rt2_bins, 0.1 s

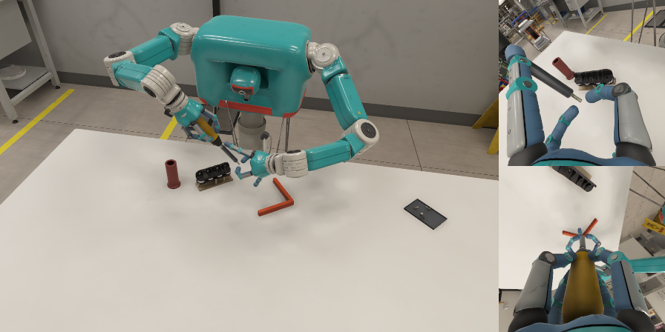R 483 -4 1030, -21 55 -81, -39 71 59, 28, tips 0 -19 123, 21 0 122, 0 22 122, -21 0 122. L 450 80 907, -26 -86 -44, -96 18 22, 19, tips 0 16 111, 92 0 112, 0 -16 111, -95 0 109. Base. Camera 1302 339 1649, -74 -20 -64, -27 96 2

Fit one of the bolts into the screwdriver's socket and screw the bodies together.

0 127 121 128 127 127 130 228 128 128 128 128 128 128 128 128 128 128 128 128 130 134 131 128 128 128 199 128 132 128 127 128 129 128 123 128 128 128 128 128 128 128
